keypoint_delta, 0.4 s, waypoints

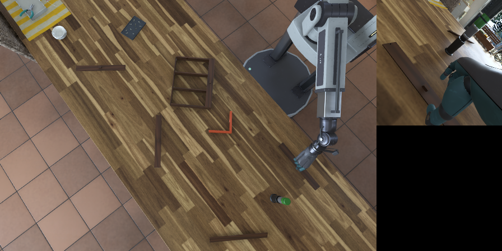R 595 1385 81, 0 100 0, -57 0 -82, 37, tips 15 9 116, 15 86 116, 7 37 86, -9 32 79, -18 32 70. Base. Camera 1434, -2 98 21, 100 2 0

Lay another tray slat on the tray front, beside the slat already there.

R501500495475500486526500510t502515487i503483489m500500500r500500499l500500500
